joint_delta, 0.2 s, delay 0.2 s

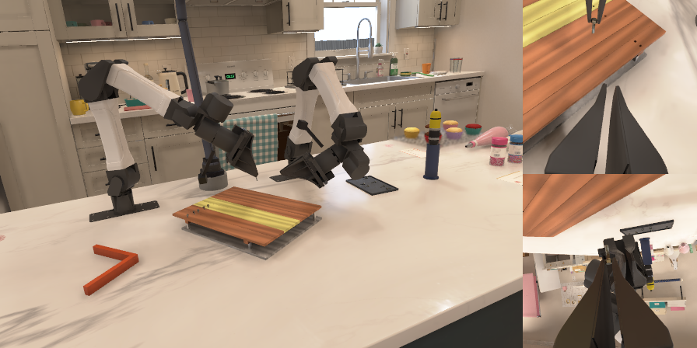R joints 53 -5 128 4 75 -14, 273 44 110, 26 78 -57, -96 28 -5, 6. L joints 2 20 117 72 35 52, 283 134 102, -30 -81 -50, -92 38 -7, 8. Camera 1169 -317 412, -88 38 -30, 41 91 -7

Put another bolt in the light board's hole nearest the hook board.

R395436520676393338498 L460493478509563299500
